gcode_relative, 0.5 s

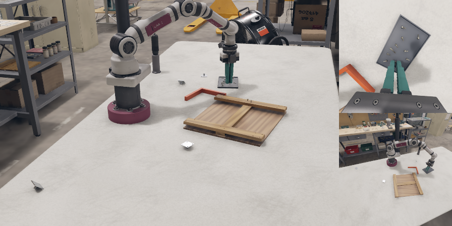R 328 421 786, 0 1 -100, 83 55 0, 6. Camera 624 -1317 1419, -30 86 -41, 95 31 -4

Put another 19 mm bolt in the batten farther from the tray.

G91 G1 X1.4 Y-2.9 Z-5.8 A-0.2 B0.0 C16.0 S0.0
